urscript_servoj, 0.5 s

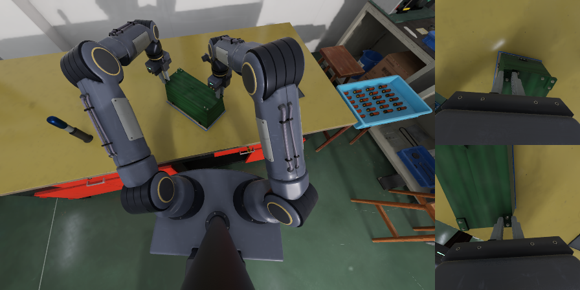R joints -41 57 -27 69 5 65 149, 539 18 910, 0 -1 -100, 80 -60 0, 17. L joints 8 50 6 56 -26 74 64, 618 300 911, 1 1 -100, 88 -48 0, 17. Torso joints 480. Base. Camera 32 4 1469, 39 2 -92, 5 -100 0
servoj([-0.7199, 1.0017, -0.4730, 1.2095, 0.0804, 1.1382, 2.6011]) # right
rq_move(216) # right
servoj([0.1407, 0.8744, 0.0976, 0.9756, -0.4451, 1.2916, 1.1098]) # left
rq_move(216) # left
set_torso([0.480])
set_base([0.000, 0.000, 0.0000])

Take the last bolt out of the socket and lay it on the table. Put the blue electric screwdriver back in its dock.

servoj([-0.7203, 1.0015, -0.4731, 1.2091, 0.0796, 1.1384, 2.6005]) # right
rq_move(255) # right
servoj([0.1495, 0.8770, 0.1146, 0.9750, -0.4567, 1.2921, 1.0123]) # left
rq_move(254) # left
